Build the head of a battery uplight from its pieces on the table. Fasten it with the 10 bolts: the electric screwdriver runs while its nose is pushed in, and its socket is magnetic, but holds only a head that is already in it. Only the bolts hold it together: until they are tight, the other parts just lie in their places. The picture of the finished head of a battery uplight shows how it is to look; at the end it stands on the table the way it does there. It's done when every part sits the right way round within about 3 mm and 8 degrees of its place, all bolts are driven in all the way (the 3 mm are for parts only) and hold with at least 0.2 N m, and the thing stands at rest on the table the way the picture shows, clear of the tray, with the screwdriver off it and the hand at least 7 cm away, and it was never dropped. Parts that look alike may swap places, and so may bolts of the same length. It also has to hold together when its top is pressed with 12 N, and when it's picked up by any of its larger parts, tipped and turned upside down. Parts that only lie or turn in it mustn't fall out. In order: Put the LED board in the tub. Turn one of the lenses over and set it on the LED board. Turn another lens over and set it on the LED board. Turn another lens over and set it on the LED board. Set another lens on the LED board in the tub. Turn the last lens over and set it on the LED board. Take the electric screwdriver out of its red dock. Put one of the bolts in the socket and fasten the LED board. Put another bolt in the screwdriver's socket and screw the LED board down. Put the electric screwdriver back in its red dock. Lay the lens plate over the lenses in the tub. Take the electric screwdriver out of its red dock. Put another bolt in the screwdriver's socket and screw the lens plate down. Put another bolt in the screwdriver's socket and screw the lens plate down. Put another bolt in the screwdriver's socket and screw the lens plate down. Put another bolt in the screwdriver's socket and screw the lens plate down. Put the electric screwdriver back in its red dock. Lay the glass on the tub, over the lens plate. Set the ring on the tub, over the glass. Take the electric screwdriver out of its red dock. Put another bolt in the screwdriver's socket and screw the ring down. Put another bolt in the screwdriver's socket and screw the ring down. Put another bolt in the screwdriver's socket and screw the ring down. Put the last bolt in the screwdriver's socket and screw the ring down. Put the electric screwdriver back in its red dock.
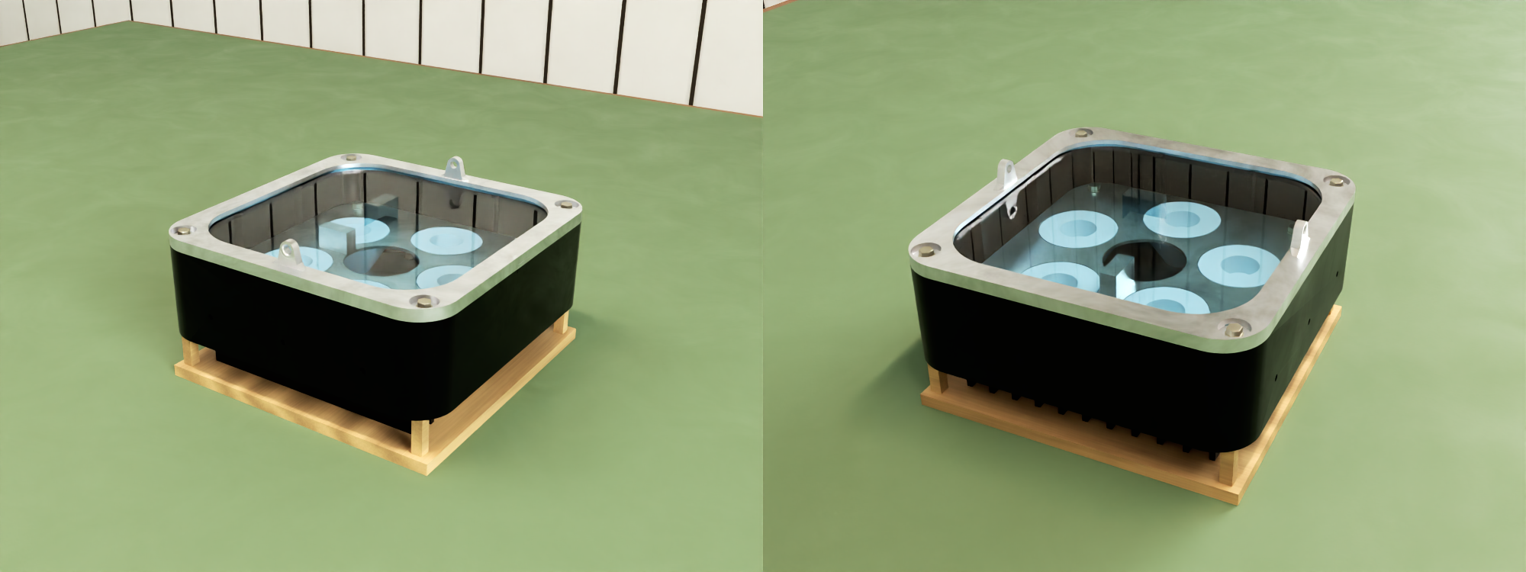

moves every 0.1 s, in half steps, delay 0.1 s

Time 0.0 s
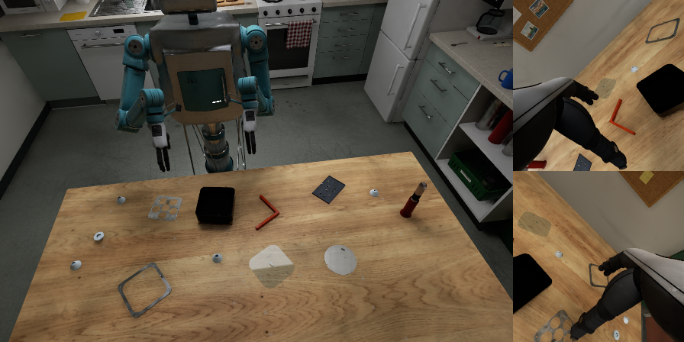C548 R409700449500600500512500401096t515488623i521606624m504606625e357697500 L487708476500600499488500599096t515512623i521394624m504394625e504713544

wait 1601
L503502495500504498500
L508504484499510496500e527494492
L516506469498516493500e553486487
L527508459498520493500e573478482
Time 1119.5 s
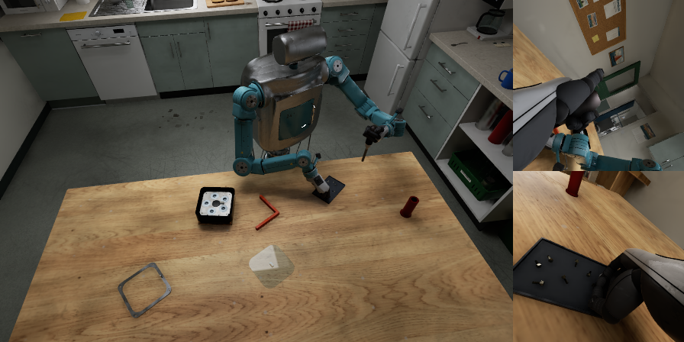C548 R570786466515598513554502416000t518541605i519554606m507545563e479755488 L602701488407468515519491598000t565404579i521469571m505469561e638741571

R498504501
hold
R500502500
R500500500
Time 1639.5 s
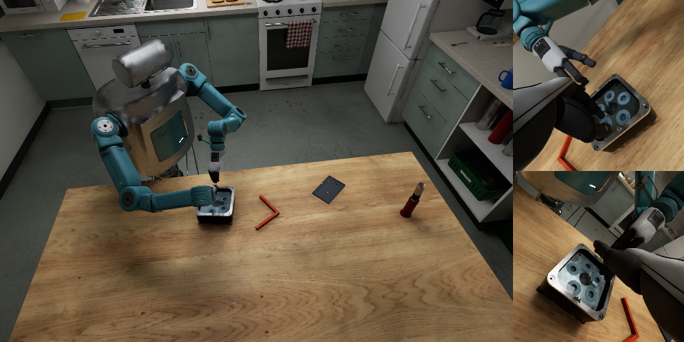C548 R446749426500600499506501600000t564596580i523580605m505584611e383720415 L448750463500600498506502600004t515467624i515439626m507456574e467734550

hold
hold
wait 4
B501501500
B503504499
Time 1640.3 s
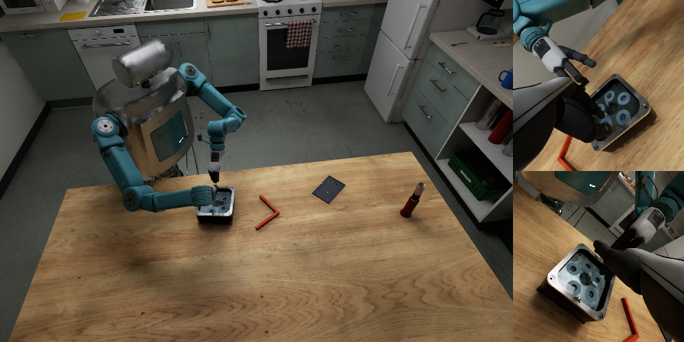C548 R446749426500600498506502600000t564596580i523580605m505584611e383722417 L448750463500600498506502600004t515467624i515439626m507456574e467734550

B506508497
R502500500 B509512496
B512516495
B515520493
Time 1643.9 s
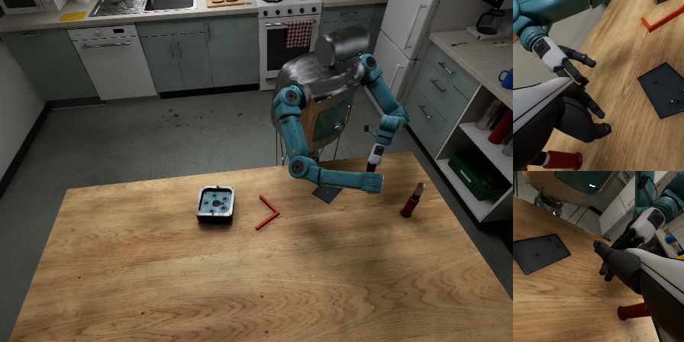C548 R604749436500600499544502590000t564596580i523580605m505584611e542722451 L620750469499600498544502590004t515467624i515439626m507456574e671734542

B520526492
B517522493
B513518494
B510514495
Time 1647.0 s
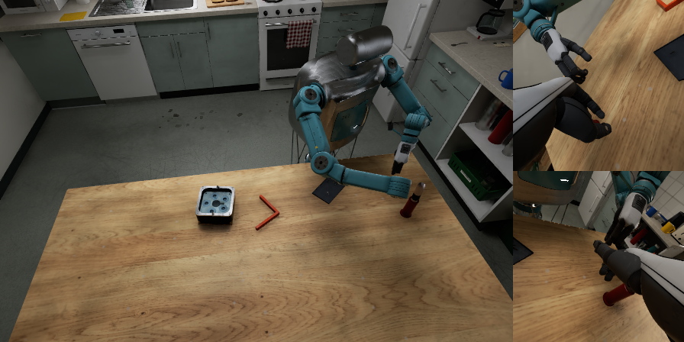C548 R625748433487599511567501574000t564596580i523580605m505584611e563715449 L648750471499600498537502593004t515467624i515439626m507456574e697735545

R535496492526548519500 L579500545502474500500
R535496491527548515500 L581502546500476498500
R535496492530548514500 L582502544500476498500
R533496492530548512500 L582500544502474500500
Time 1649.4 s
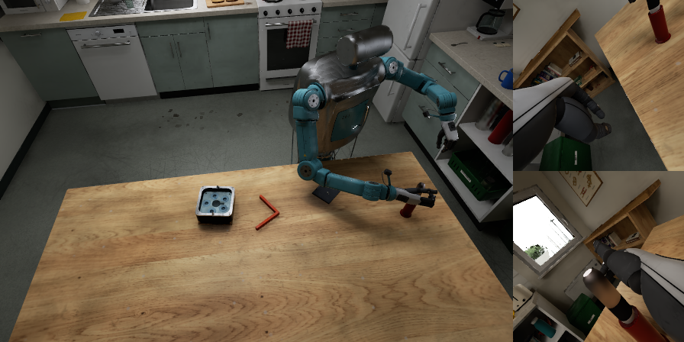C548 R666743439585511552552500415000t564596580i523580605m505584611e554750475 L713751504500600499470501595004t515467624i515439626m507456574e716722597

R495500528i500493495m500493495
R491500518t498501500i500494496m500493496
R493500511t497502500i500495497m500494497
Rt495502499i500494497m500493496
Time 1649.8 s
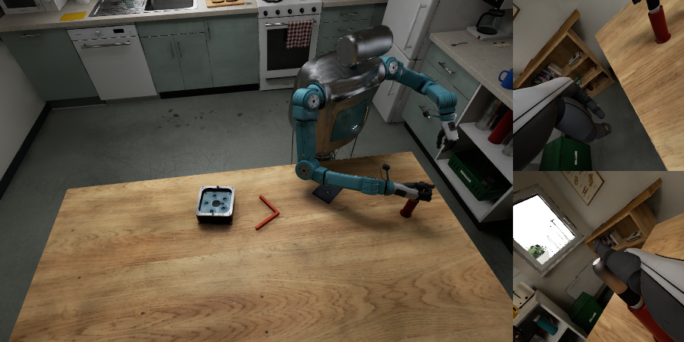C548 R666743445585511552552500415000t564596580i523574600m505577606e552752478 L713751504500600499470501595004t515467624i515439626m507456574e716722597

R500500502i500493496m500493496
Rt499500500i499493495m500492495
Rt503498501i499493495m500493494
Rt505498501m500494495
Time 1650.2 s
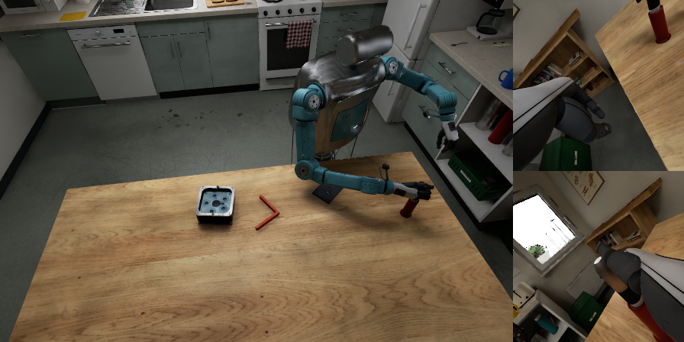C548 R665743446585511552552500415000t560598578i523569598m505569602e551752478 L713751504500600499470501595004t515467624i515439626m507456574e716722597

Ri500495496m500495496
Ri500495496m500495496
hold
Ri500495496m500495496
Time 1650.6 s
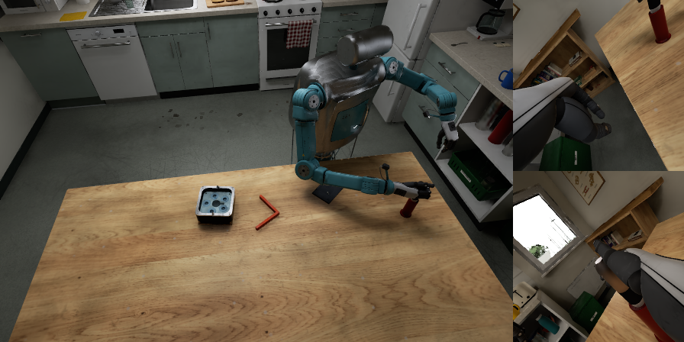C548 R666743446584511552553500415000t565596579i522565596m505564599e552752478 L713751504500600499470501595004t515467624i515439626m507456574e716722597

Rm500495496
Ri500496496
Ri500496496m501496495
Ri500496496m501496495
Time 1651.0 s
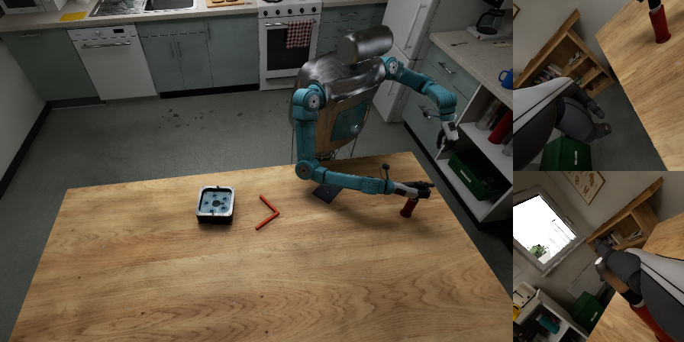C548 R666743446584511553553500415000t565596579i522562595m504561598e552752478 L713751504500600499470501595004t515467624i515439626m507456574e716722597

Ri500496496m500496495
Ri500496496m500496495
Ri500496496m500496495
Ri500496496m500496495
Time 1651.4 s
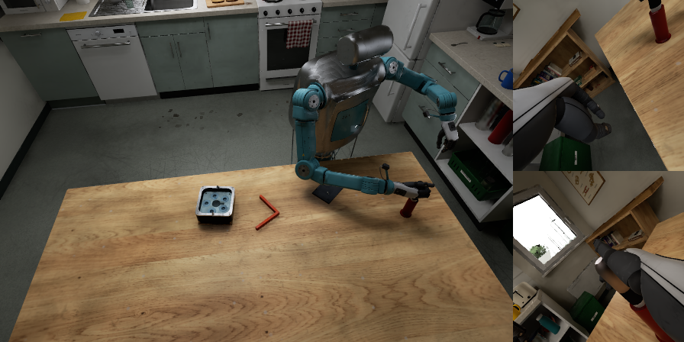C548 R666743446584510553553500415000t565596578i522560595m505559597e552752478 L713751504500600499470501595004t515467624i515439626m507456574e716722597

Ri500496496m499496495
Rm499496495
Ri499496496m500496495
Ri499496496
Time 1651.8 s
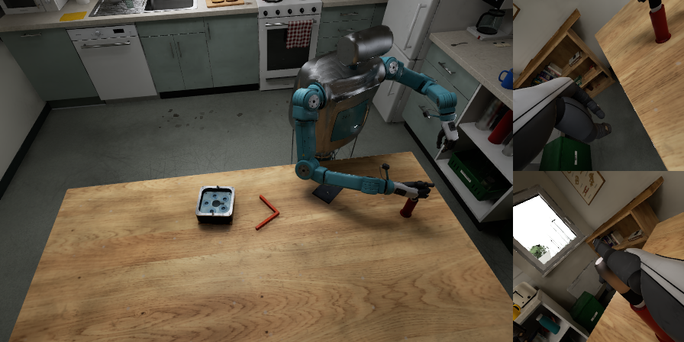C548 R666743447584511553553500415000t566596578i523557594m504556595e552752478 L713751504500600499470501595004t515467624i515439626m507456574e716722597

Rm500496495
Ri500496495
Ri500496495m500496495
hold
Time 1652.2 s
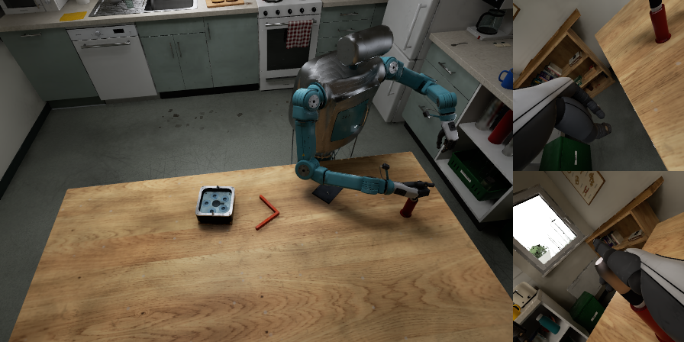C548 R666743447584511553553500415000t566596578i521555593m505554594e552752478 L713751504500600499470501595004t515467624i515439626m507456574e716722597

Ri500496495m500496495
hold
Ri499497495m500496494
Ri500497495
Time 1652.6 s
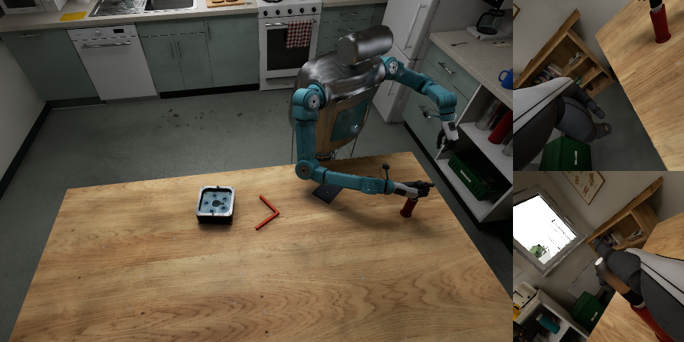C548 R666743447584510553553500415000t566596578i522552592m505551593e552752478 L713751504500600499470501595004t515467624i515439626m507456574e716722597

Ri500497495m500497494
Ri500497495m500497494
Ri500497495m500497494
R495502497500500500500i500497495m500497494
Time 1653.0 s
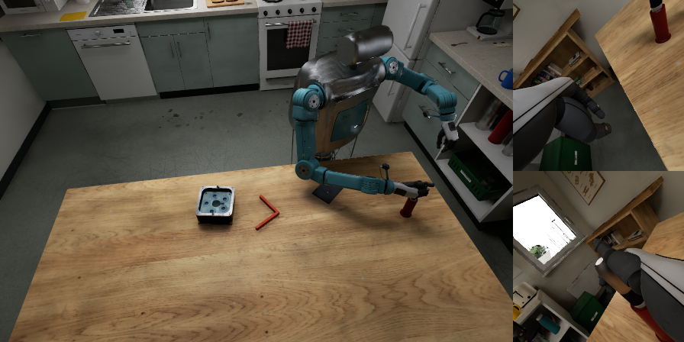C548 R666743447584510553553500415000t567596578i522551591m505549592e552752478 L713751504500600499470501595004t515467624i515439626m507456574e716722597

R497500495502500499500i500497495m500497494
R500498494508502494500i500497495
R501496494513502489500i500497495m500497494
R503496495516500487500i500497495
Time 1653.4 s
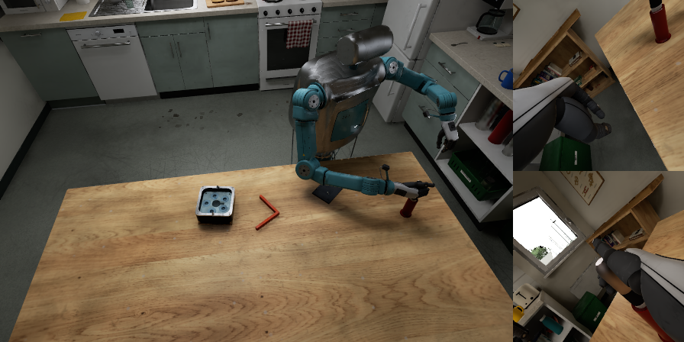C548 R666742446584506553553501415000t567596578i522549590m505547590e552753479 L713751504500600499470501595004t515467624i515439626m507456574e716722597

R504496493518500488500i500497495m500497494
R505496495518502486500i500497495m500498494e512506509
R505496495518504486500i500497495m500498494e509504506
R507496496518502486500i500497495m500498494
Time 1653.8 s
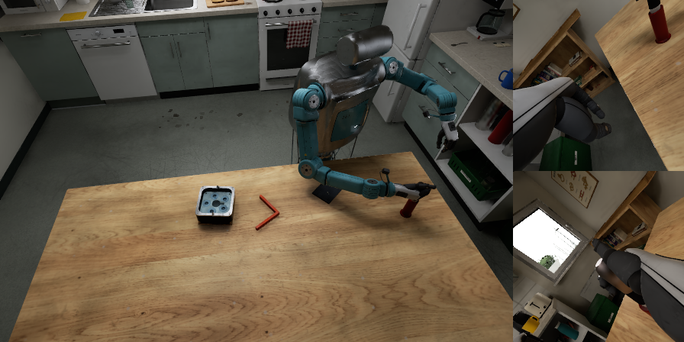C548 R668740446584491553554506416000t568595578i522546587m505544584e556754481 L713751504500600499470501595004t515467624i515439626m507456574e716722597

R507496496519502484500i500497495m500498495
R507492498518502486500i500498495m500499495
R506490500516502487500i500498495m500499495
R506482501513502491500i500498495m500499495
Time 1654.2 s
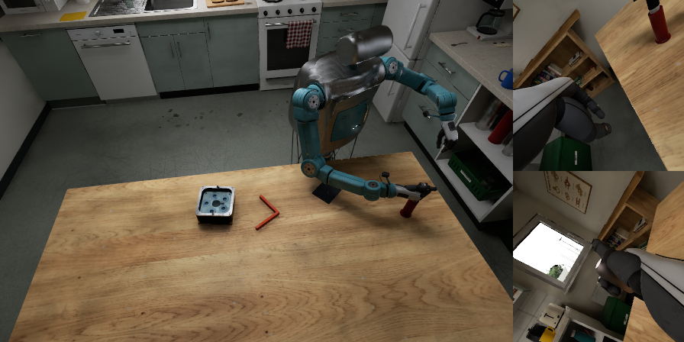C548 R669738445583476550554511417000t568595579i521543583m505542578e560755485 L713751504501600499470501595004t515467624i515439626m507456574e716722597

R504474501508502494500i500498495m500499495
R502472500503500497500i500498495m500499495
R502478500i500498495m500500495
R501488502i500498495m500500495
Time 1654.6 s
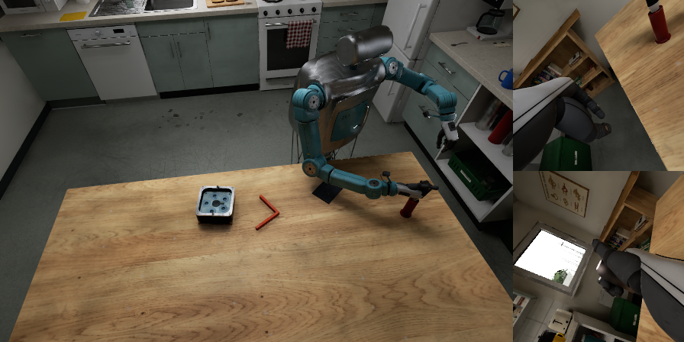C548 R670734445582469548554514417000t567595579i521540580m505540574e561755485 L713751504500600499470501595004t515467624i515439626m507456574e716722597

R500496502i501499495m500500495e494498492
R500498500i501499495m500500495
Ri501499495m500500495
Ri500499495m501500495
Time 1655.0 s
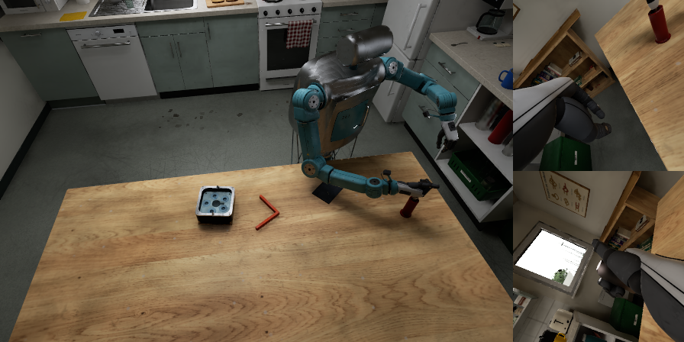C548 R670732445582469548554514417000t567595579i521538578m505538571e560755484 L713751504500600499470501595004t515467624i515439626m507456574e716722597

Ri500499495m501500495
Ri500499495m500500495
R500496500i500499495m500500495
R500486500i500499494m500500495
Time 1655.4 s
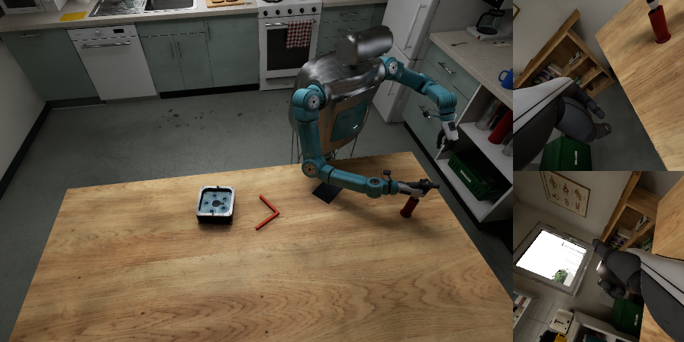C548 R670732445582469548554514417000t567595579i521537577m505537570e560755484 L713751504500600499470501595004t515467624i515439626m507456574e716722597

R500470500m500500494
R500448500i501499494
R500430500
R500424500m501501494
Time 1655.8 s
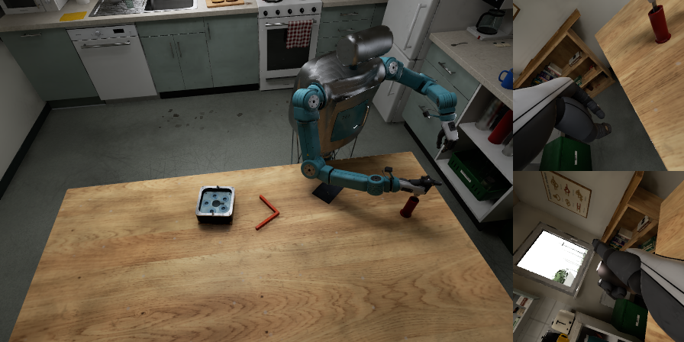C548 R670725445582469548554514417000t567595579i521536575m505536568e558753480 L713751504500600499470501595004t515467624i515439626m507456574e716722597

R500424500
R500424500i500499494m500501494
R500430500
R500448500m500501494
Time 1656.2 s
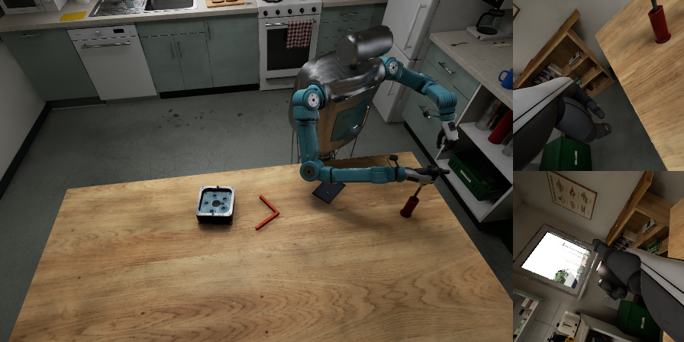C548 R670709445582469548554513417000t567595579i521535575m505535567e556746469 L713751504500600499470501595004t515467624i515439626m507456574e716722597

R500468500i501499494
R498486500
Rm500501494
R500498500i500500494
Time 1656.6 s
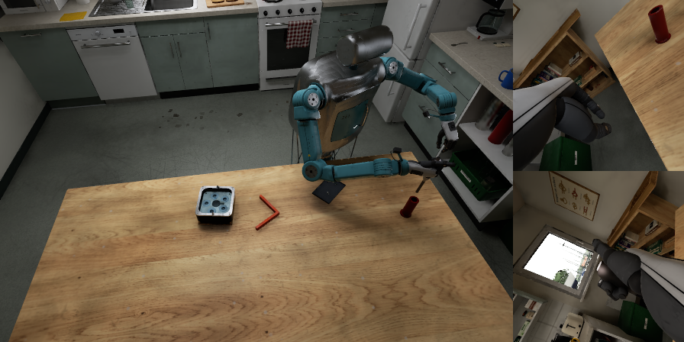C548 R670701445582469548554514417000t567595579i521534574m505535566e558745468 L713751504500600499470501595004t515467624i515439626m507456574e716722597

hold
hold
Ri501500494
hold
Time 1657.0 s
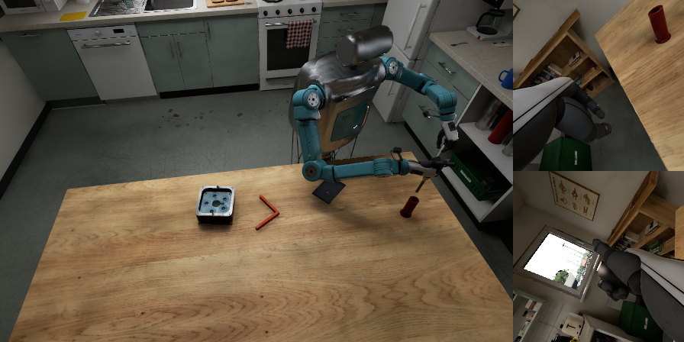C548 R670701445582469548554514417000t567595579i521534573m505534565e558745468 L713751504500600499470501595004t515467624i515439626m507456574e716722597

Rm501501494
hold
hold
hold
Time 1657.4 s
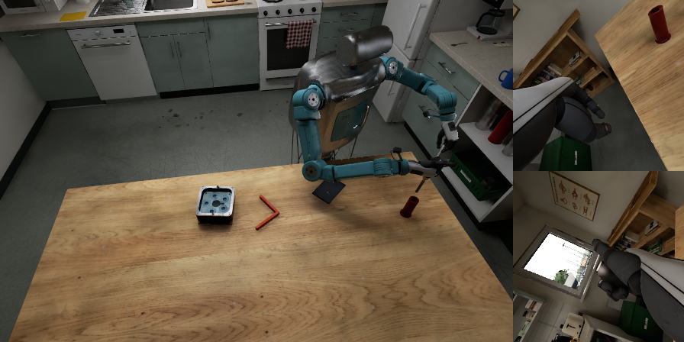C548 R670701445582468548554514417000t567595579i521533573m505534565e558745468 L713751504500600499470501595004t515467624i515439626m507456574e716722597

Ri501500494
Rm500501494
hold
hold
Ri500500494
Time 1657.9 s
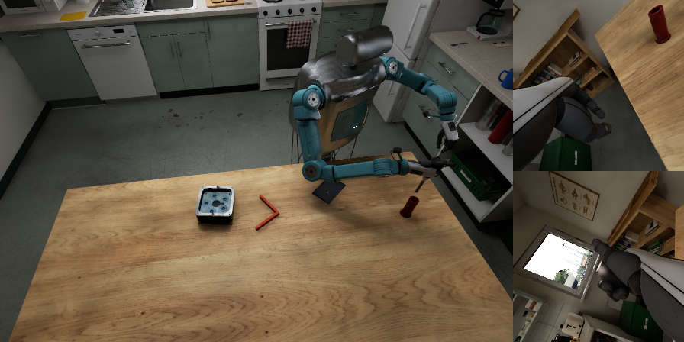C548 R670701445582468548554514417000t567595579i521533573m505533564e558745468 L713751504500600499470501595004t515467624i515439626m507456574e716722597

hold
hold
Ri501500494m500501494
hold
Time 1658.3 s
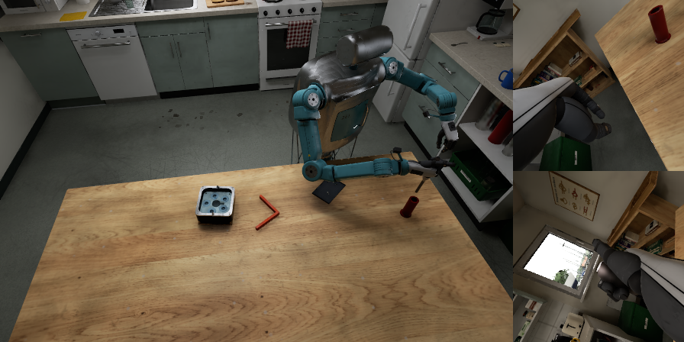C548 R670701445582468548554514417000t567595579i521533572m505533564e558745468 L713751504500600499470501595004t515467624i515439626m507456574e716722597

hold
Ri501500493
Rm501502494
hold
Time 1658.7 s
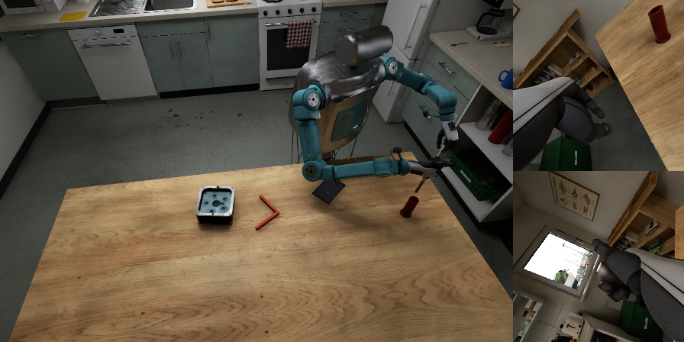C548 R670701445582468548554514417000t567595579i521532572m505533563e558745468 L713751504500600499470501595004t515467624i515439626m507456574e716722597

hold
Rm500502494
hold
hold
hold
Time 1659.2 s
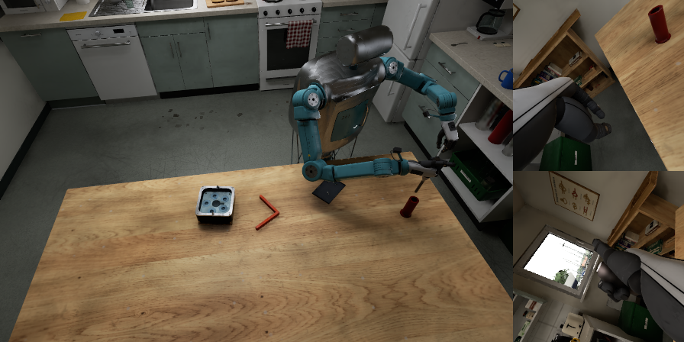C548 R670701445582468548554514417000t567595578i521532571m505532562e558745468 L713751504500600499470501595004t515467624i515439626m507456574e716722597

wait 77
Lt500502501i500497501
Lt500512502i499485502
Lt500528502i499470501
Lt500535499i499464498
Lt501532497i501471496
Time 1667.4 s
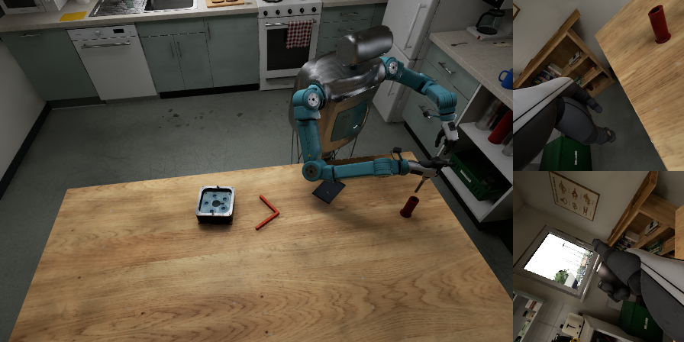C548 R670701445582468548554514417000t567595578i521532571m505532562e558745468 L713751504500600499470501595034t515486627i514417628m507456574e716722597

Lt500520496i501484496
hold
Lt500504499
Li500499500
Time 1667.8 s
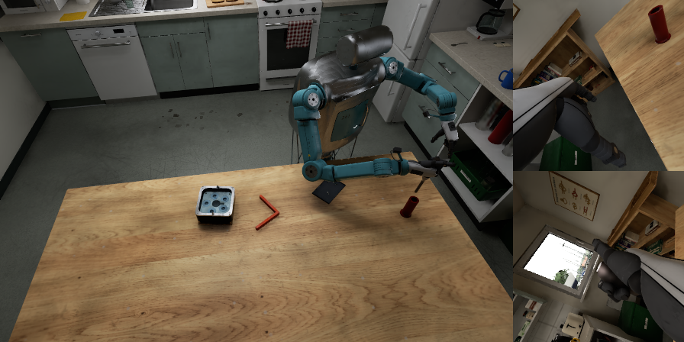C548 R670701445582468548554514417000t567595578i521532571m505532562e558745468 L713751504500600499470501595070t515511623i515395624m507456574e716722597

hold
B499499498
B494493490
B487483476
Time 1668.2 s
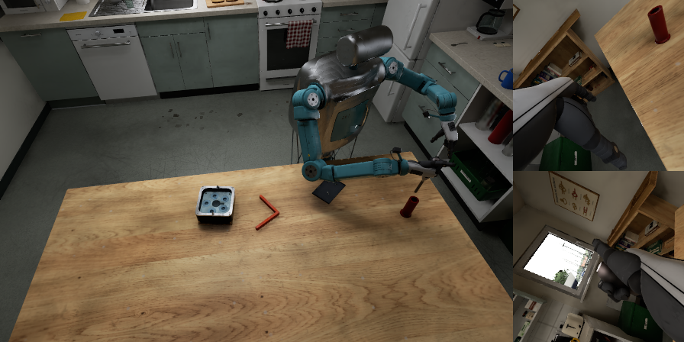C548 R669701444582469548554514417000t567595578i521532571m505532562e558745469 L712751504500600499470501596072t515512623i515394624m507456574e716722597

B479472462
B471464450
B465458441
B462455435
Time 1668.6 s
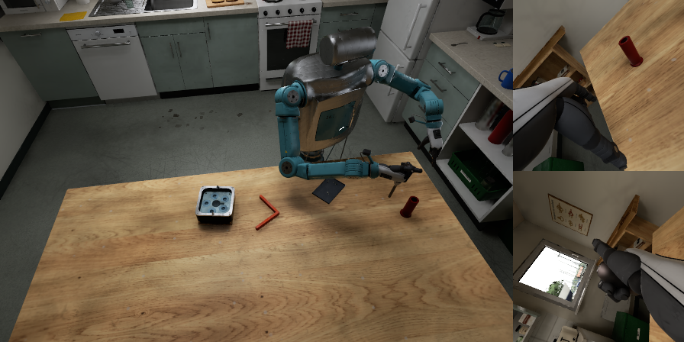C548 R635701437588468536542514410000t567595578i521532571m505532562e533745474 L686751490500600499483501599072t515512623i515394624m507456574e704722585

B461455433
R500500502500500502500 B463456436
B466460441
B471465450
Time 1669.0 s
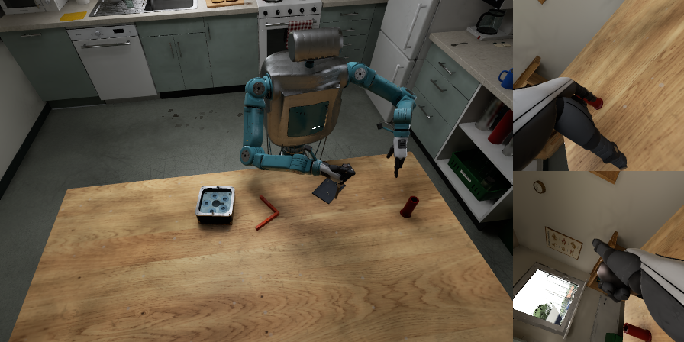C548 R582701435593469518523514404000t567595578i521532571m505532562e489745492 L642751477500600499503501600072t515512623i515394624m507456574e679722566

B478473461
B487483475
B495493489
hold
